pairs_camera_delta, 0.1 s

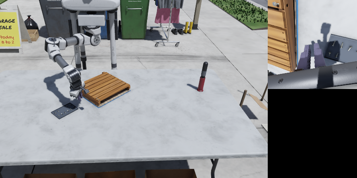R -357 58 1547, -1 61 79, -36 74 -57, 10. Base. Camera 1727, 2 -84 -54

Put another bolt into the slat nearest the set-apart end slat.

position x=-32 y=+8 z=+3 rotation rx=+1.1 ry=-1.3 rz=+19.1 | base forward=+0 left=+0 turn_left=+0.0
